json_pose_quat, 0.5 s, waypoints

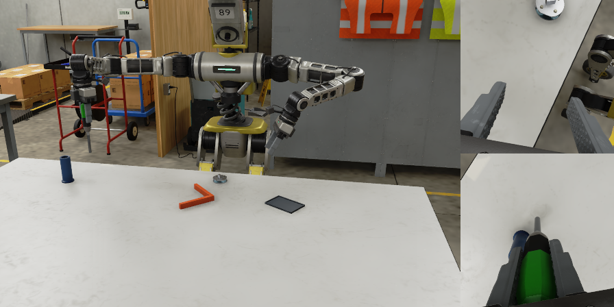R 474 -459 251, 0 0 -100, 59 80 0, 27. L 336 216 130, 13 -48 -87, -97 -25 -1, 66. Base. Camera 2005 431 697, -92 -20 -33, -21 98 -1
{"right": {"position": [0.474, -0.459, 0.251], "rotation": [0.002, -0.312, -0.950, -0.001], "gripper": 0.027}, "left": {"position": [0.336, 0.216, 0.130], "rotation": [0.153, 0.765, -0.591, 0.205], "gripper": 0.066}, "base": [0.000, 0.000, 0.000]}

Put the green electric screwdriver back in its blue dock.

{"right": {"position": [0.498, -0.553, 0.255], "rotation": [-0.003, -0.324, -0.946, 0.002], "gripper": 0.000}}
